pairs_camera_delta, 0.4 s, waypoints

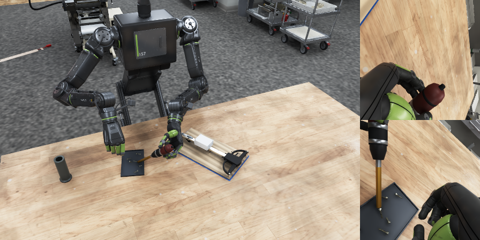R -244 132 1175, -1 78 62, 38 58 -72, 2, tips 17 35 106, 18 59 108, 7 43 74, -10 40 66, -21 39 59. L -63 118 1127, -60 48 -64, -54 -84 -12, 25, tips 15 -28 124, 24 -68 125, 6 -69 125, -10 -43 56, -22 -42 51. Base. Camera 907, 1 -79 -62

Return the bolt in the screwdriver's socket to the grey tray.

R: grip=+1 thumb thumb_x=+0 thumb_y=+0 thumb_z=+0 index index_x=+0 index_y=+0 index_z=+0 middle middle_x=+0 middle_y=+0 middle_z=+0 ring ring_x=+0 ring_y=+0 ring_z=+0 little little_x=+0 little_y=+0 little_z=+0 | L: position x=+5 y=+1 z=-3 grip=-15 thumb thumb_x=+4 thumb_y=-25 thumb_z=-9 index index_x=-2 index_y=+12 index_z=-3 middle middle_x=+0 middle_y=+13 middle_z=-5 ring ring_x=-1 ring_y=+0 ring_z=+0 little little_x=+1 little_y=+1 little_z=+1 | base forward=+0 left=+0 turn_left=+0.0
